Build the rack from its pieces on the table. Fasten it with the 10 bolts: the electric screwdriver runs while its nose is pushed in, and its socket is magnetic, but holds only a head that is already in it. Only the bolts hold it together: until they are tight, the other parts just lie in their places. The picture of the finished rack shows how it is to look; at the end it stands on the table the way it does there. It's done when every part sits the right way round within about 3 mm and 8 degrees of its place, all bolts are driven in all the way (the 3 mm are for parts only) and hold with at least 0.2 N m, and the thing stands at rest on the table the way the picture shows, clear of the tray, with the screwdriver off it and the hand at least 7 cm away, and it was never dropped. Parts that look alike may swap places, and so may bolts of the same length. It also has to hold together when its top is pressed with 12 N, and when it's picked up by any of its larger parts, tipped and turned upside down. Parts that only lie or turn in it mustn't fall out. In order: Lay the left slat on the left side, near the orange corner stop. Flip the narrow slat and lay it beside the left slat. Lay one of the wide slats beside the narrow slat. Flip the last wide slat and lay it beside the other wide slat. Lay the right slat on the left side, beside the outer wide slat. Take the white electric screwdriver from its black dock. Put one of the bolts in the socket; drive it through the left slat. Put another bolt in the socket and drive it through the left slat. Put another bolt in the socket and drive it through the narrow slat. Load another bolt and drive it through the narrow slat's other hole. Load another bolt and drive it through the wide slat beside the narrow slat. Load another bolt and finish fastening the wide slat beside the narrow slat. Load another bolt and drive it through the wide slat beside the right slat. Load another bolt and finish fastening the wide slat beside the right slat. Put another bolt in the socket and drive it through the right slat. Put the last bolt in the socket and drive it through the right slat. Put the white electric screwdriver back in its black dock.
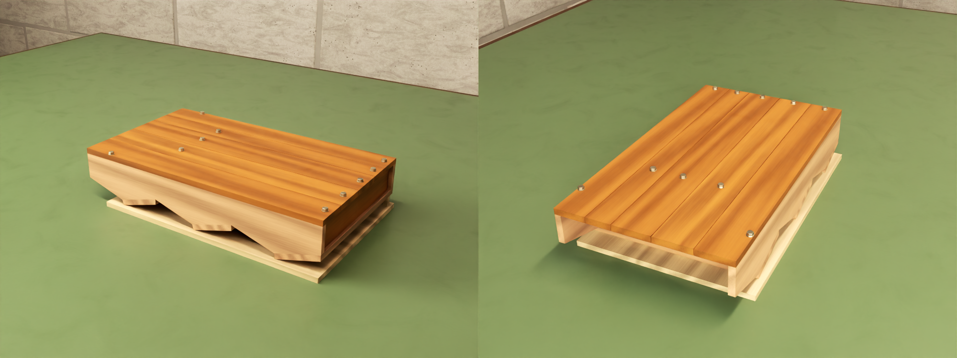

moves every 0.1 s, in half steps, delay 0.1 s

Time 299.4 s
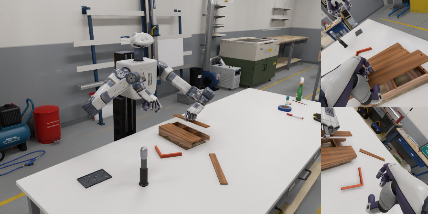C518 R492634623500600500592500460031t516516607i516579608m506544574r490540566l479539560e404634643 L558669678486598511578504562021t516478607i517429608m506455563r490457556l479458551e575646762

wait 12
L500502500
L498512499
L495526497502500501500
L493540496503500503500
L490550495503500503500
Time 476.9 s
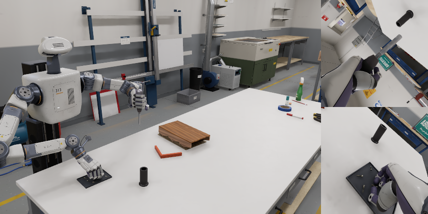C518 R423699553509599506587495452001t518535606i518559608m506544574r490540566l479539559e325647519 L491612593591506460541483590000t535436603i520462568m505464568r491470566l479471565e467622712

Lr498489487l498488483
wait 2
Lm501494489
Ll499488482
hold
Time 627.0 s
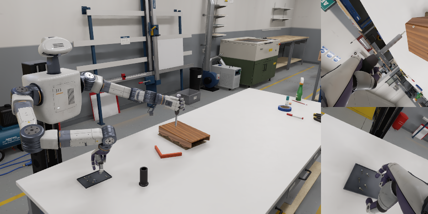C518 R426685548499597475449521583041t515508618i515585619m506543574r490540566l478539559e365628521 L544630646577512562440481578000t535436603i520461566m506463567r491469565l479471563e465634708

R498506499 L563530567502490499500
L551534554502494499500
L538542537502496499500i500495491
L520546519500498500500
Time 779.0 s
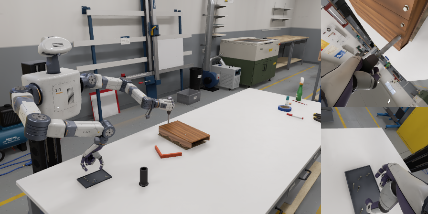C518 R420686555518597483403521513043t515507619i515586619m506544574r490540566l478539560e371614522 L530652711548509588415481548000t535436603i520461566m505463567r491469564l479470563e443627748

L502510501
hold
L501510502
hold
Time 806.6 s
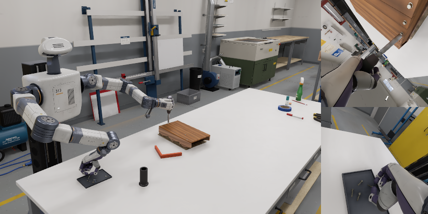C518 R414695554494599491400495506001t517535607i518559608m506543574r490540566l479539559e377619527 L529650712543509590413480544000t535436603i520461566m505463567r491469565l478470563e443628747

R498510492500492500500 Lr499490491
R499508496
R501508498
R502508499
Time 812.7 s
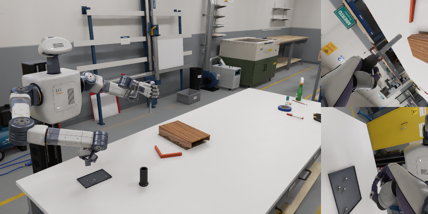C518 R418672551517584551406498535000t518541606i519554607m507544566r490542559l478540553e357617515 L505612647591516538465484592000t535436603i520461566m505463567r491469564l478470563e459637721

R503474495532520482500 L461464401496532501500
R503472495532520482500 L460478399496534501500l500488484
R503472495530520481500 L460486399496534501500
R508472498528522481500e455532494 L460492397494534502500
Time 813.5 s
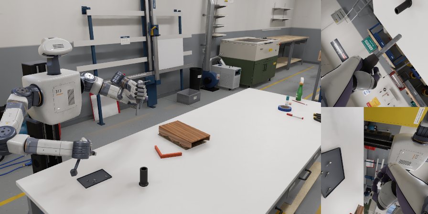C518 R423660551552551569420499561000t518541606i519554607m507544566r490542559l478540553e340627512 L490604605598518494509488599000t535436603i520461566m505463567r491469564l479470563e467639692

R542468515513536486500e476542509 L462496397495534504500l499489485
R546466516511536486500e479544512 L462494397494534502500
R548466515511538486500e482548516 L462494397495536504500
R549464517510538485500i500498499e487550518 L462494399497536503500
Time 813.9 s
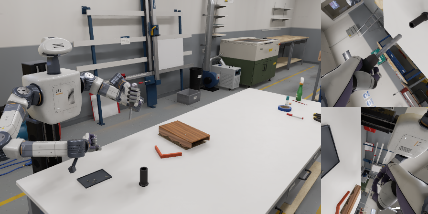C518 R432653553571540558437500577000t518541606i519554607m507544566r490542559l478540553e335634513 L482603584594519471531491595000t535436603i520461566m505463567r491469564l479470563e466640680

R549466517508536483500e490544517 L465494402497534503500
R549466519506532486500 L469498413497530503500
R548468521507528488500t500502499 L475504428497526503500l499489485
R545472524504522491500 L482512453499518502500
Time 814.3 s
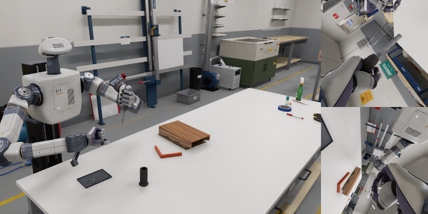C518 R442646556586529541457500590000t518541606i519554607m507544566r490542559l478540553e333642516 L475602564585519451551494586000t535436603i520461566m505463567r491469564l479470563e465638669

R542478529502514493500 L488518474
R536482529 L493520492501504502500
R531488528 L498522499
R525492520499502498500 L501518502
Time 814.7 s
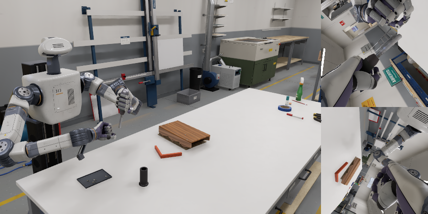C518 R451641561592524532467500594000t518541606i519554607m507544566r490542559l478540553e338644518 L472605557581519444558495582000t535436603i520461566m505463567r491469564l479470563e464640666

R517494514 L501512502500502500500
R507496508
R501496504 L498500501
hold
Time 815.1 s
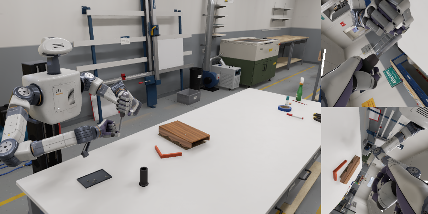C518 R454639564592524531468501595000t518541606i519554607m507544566r490542559l478540553e341644519 L472608557580519443559495581000t535436603i520461566m505463567r491469564l479470563e463641668

hold
R500500500
L500500500502500501500m500492494
hold
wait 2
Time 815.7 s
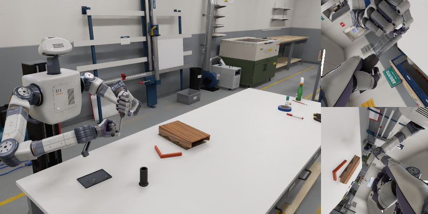C518 R454639564592524531468501595000t518541606i519554607m507544566r490542559l478540553e341644519 L472608557580520443559494581000t535436603i520461566m506463567r491469564l479470563e463641667

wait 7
Li501494492
Ll498489485
hold
hold
Ll499489485
hold
Lm499493493
hold
hold
hold
Li500494492
Ri500498500 Ll500489484
hold
hold
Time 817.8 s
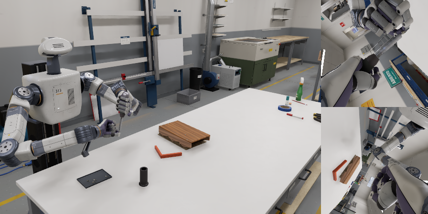C518 R454639564592524531468501595000t518541606i519554607m507544566r490542559l478540553e341644519 L472608557580520443559494581000t535436603i520461566m505463566r491469564l479470563e463641667

Rt501503499 Lm500492494
hold
hold
hold
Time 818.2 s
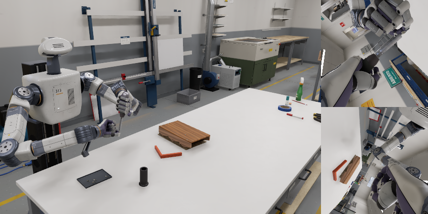C518 R454639564592524531468501595000t518541606i519554608m507544566r490542559l478540553e341644519 L472608557580520443559494581000t535436603i520461566m506463567r491469564l479470563e463641667

Rt500503498
hold
Ri500497498 Ll499489485
hold
hold
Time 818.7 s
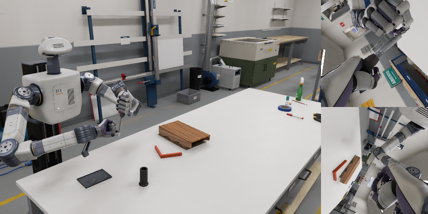C518 R454639564592524531468501595000t518541606i519554608m507544566r490542559l478540553e341644519 L472608557580520443559494581000t535436603i520461566m506463567r491469564l479470563e463641667

hold
L499496502501498502500
L501494504
hold
L501496502502500501500i500494492
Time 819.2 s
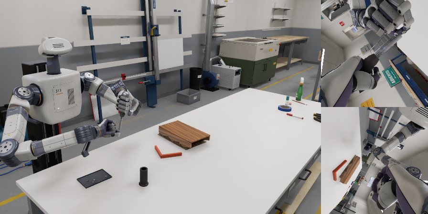C518 R454639564592524531468501595000t518541606i519554608m507544566r490542559l478540553e341644519 L472608557580520444558494581000t535436603i520461566m506463567r491469564l479470563e463641667

hold
hold
hold
Lr498490491
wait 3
Ri501497498
hold
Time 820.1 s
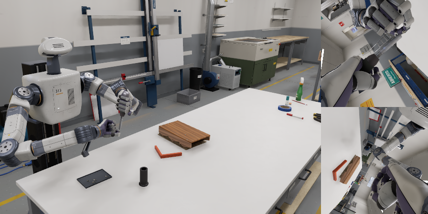C518 R454639564592524531468501595000t518541606i519554608m507544566r490542559l478540553e341644519 L472607557580521444558494581000t535436603i520461566m506463567r491469564l479470563e464640667

hold
hold
hold
hold
hold
hold
Lr499490491
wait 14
Rt500502499
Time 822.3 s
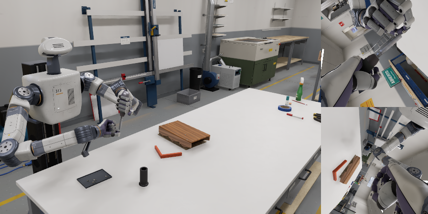C518 R454639564592524531468501595000t518541606i519554607m507544566r490542559l478540553e341644519 L472607557580521444558494581000t535436603i520461566m506463567r491469564l479470563e464640667

Lm499493493
hold
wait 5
L500504500m500492494
L501510502
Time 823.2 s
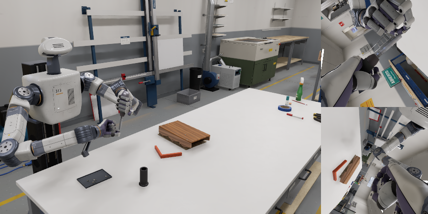C518 R454639564592524531468501595000t518541606i519554607m507544566r490542559l478540553e341644519 L472607557580521444558494581000t535436603i520461566m505463566r491469564l479470563e464640667

L499512502
hold
L498502501
L498502499
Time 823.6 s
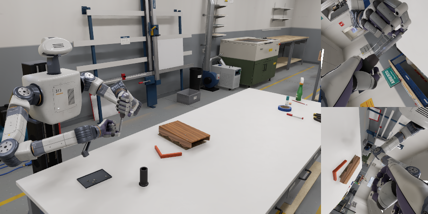C518 R454639564592524531468501595000t518541606i519554607m507544566r490542559l478540553e341644519 L472609557580520444558494581000t535436603i520461566m505463567r491469564l479470563e463641668

L496502499
L496502499
L496502499501502502500
L498502499499504502500
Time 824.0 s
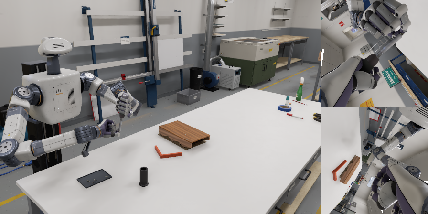C518 R454639564592524531468501595000t518541606i519554607m507544566r490542559l478540553e341644519 L472610557580521444558494581000t535436603i520461566m505463567r491469564l479470563e463642668

L497502497498510501500
L496502495498516499500
L494500493498526499500
L491500490496536499500
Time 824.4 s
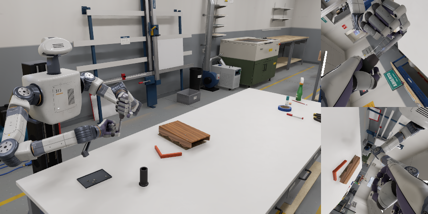C518 R454639564592524531468501595000t518541606i519554607m507544566r490542559l478540553e341644519 L471610556577520439563495578000t535436603i520461566m505463567r491469564l479470563e464642670

L488498489494540500500
L488498489494540500500
L490498488496534499500
L493498492496526499500
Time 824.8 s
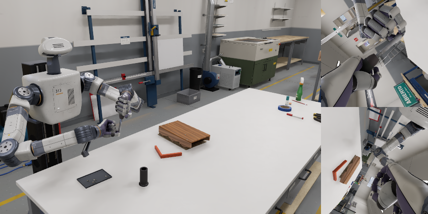C518 R454639564592524531468501595000t518541606i519554607m507544566r490542559l478540553e341644519 L468610553560516422580496560000t535436603i520461566m505463567r491469564l479470563e466638676

L497498497498510501500
L503498503502496501500
L507500508505480503500
L508500512507468502500
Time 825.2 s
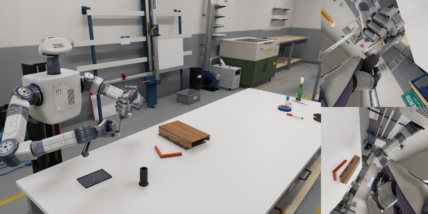C518 R454639564592523531468501595000t518541606i519554607m507544566r490542559l478540553e341644519 L468610552554515417584497554000t535436603i520461566m505463567r491469564l479470563e467637677

L508502514507460502500
L508502512507458504500
L508502512507458504500
L506500515509458504500
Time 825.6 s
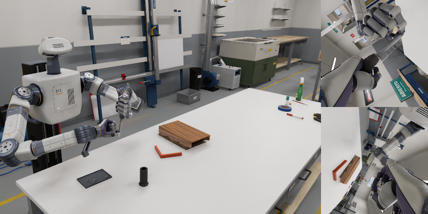C518 R454639564592524531468501595000t518541606i519554607m507544566r490542559l478540553e341644519 L470611555571518432570496571000t535436603i520461566m505463567r491469564l479470563e465640673

L505500517509458504500
L503500518507458502500
L503500516507458502500
L501500516509458504500
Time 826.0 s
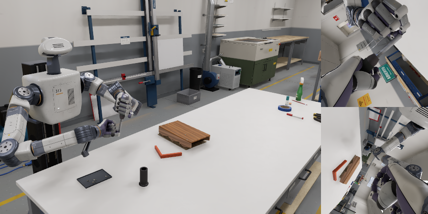C518 R454639564592524531468501595000t518541606i519554607m507544566r490542559l478540553e341644519 L472611559586522454548493587000t535436603i520461566m505463567r491469564l479470563e463641666

L501500516509458504500
L499500517507458504500
L497500518507458504500
L497498518507458504500
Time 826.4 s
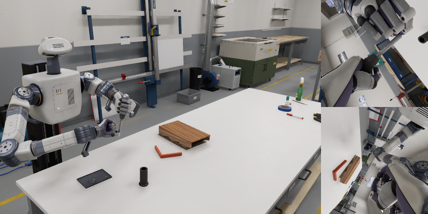C518 R454639564592524531468501595000t518541606i519554607m507544566r490542559l478540553e341644519 L473611563595525480523489597000t535436603i520461566m505463567r491469564l479470563e461639657

L494498516507458504500
L494498516507458504500
L494498516507458504500
L494498514507460504500
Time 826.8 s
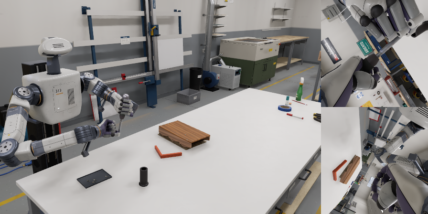C518 R454639564592524531468501595000t518541606i519554607m507544566r490542559l478540553e341644519 L473611567596526508496485599000t535436603i520461566m505463567r491469564l479470563e458636647

L495498510505472503500
Lm500493493
hold
hold
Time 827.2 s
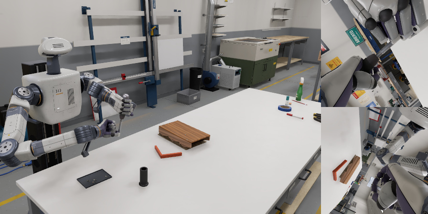C518 R454639564592523531468501595000t518541606i519554607m507544566r490542559l478540553e341644519 L472611570593527527477481596000t535436603i520461566m505463567r491469564l479470563e455633641

hold
hold
L500500500499500502500
hold
hold
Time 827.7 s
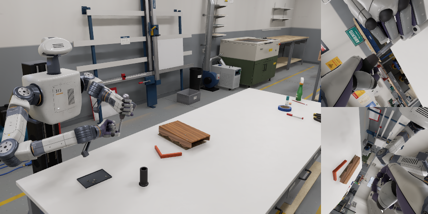C518 R454639564592524531468501595000t518541606i519554607m507544566r490542559l478540553e341644519 L472612570592527527477481596000t535436603i520461566m506463566r491469564l479470563e455633641

Rr500500501 L498498501
Rt500501500i500498499m500500501l501500501 Lm499492494
Rr500499501
Rm500499502r500499501l501500501
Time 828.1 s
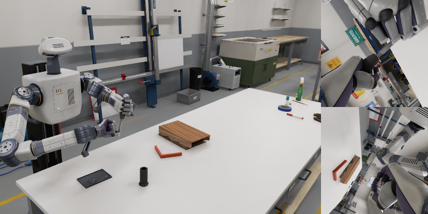C518 R454639564592524531468501595000t518541606i519554607m507544567r490542559l479540554e341644519 L472612570592527527477481596000t535436603i520461566m505463567r491469564l479470563e455633641

R500504500r500500501l500500501
R498510501m500500502r500500501l500500501e498498499 Lr498490491
R498518499r500500501
R496526499l500500501
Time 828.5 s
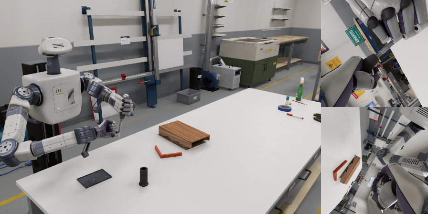C518 R454641564592524531468501595000t518540606i519554608m507544569r490541561l479540555e341644519 L472612570592527527477481596000t535436603i520461566m505463567r491469564l479470563e455633641

R496532499r500500501 Lm500492494
R496530499i500499500
R498518499
R500498500m500500501
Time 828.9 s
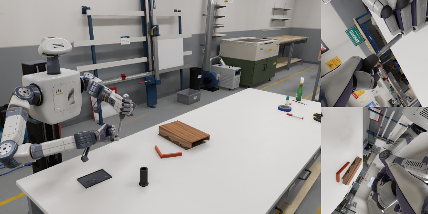C518 R453646563592524531468500595000t518541606i519553607m507544569r490541562l478540556e339646519 L472611570592527527477481596000t535436603i520461566m505463567r491469564l478470563e455633641

hold
R501492502
hold
hold
hold
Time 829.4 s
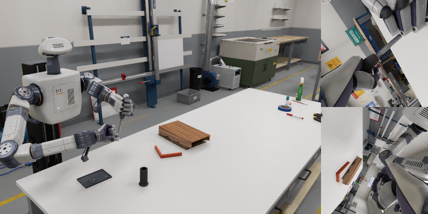C518 R454645563592524531468501595000t518541606i519553608m507544570r490541562l478540556e340646519 L472611570592527527477481596000t535436603i520461566m505463567r491469564l478470563e455633641

hold
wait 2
Lr499490491
hold
Li501495491m500493493
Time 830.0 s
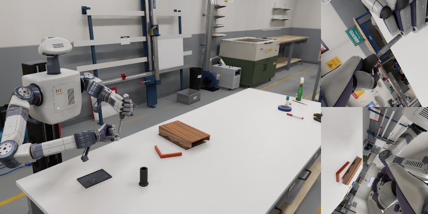C518 R454645563592524531468501595000t518541606i519553608m507544570r490541562l478540556e340646519 L472611570592527527477481596000t535436603i520461566m505463567r491469564l479470563e455633641

hold
hold
hold
hold
Li500494492m500492494
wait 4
Lm499492494
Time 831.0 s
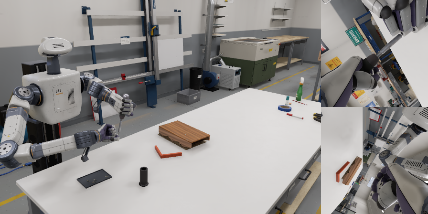C518 R454645563592524531468501595000t518541606i519553608m507544570r490541562l478540556e340646519 L472611570592527527477481596000t535436603i520461566m506463567r491469564l479470563e455633641

hold
hold
Li500494492
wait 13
R498502501 L498496501
R498504499 L498494501
R493508496 L503490503m500492493
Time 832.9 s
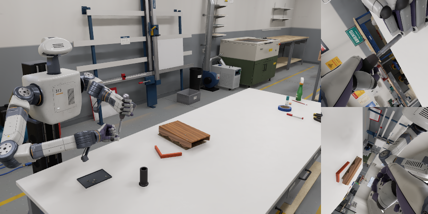C518 R453645563592524531468501595000t518541606i519553608m507544570r490541562l478540556e340646519 L472611570592527527477481596000t535436603i520461566m505463567r491469564l479470563e455633641

R486512489 L512490511500498500500
R477514486499506502500 L524492526500496500500
R470512482498514507500 L540496543499494498500
R466510483494530514500 L554504557499492498500
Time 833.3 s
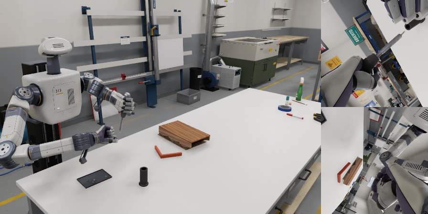C518 R451648562592524530469501595000t518541606i519553608m507544570r490541562l478540556e336647519 L474610572592527528476481595000t535436603i520461566m506463566r491469564l479470563e456632643

R465508487492546523500e431446470 L568510570501488498500
R469506494495550526500e442424465 L566514568501490498500
R476502497498548523500 L556514557501492498500
R483502499500542521500 L544512543500494500500
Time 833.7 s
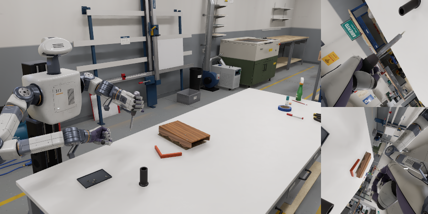C518 R445650558593537505494502600000t518541606i519553608m507544570r490541562l478540556e325638514 L486612585591524534470481593000t535436603i520461566m506463566r491469564l479470563e462635654

R485502498500540521500e493440483 L540510538500492500500
R483502499502542522500 L541510540500492500500
R484500501503546524500 L544508543501492498500m500492494
R485502500505548524500 L545508547501494498500
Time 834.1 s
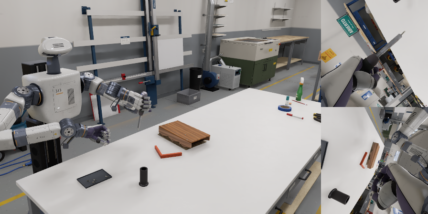C518 R441651557584550479522504598000t518541606i519553608m507544570r490541562l478540556e322626511 L495614593589523539465481592000t535436603i520461566m506463566r491469564l479470563e464636663

R487502498507552525500 L550510550499494498500
R484504496513564530500 L559518560499492498500
R480502495518576534500 L571520571501488498500
R477502492525582534500e580510510 L575522578501488498500
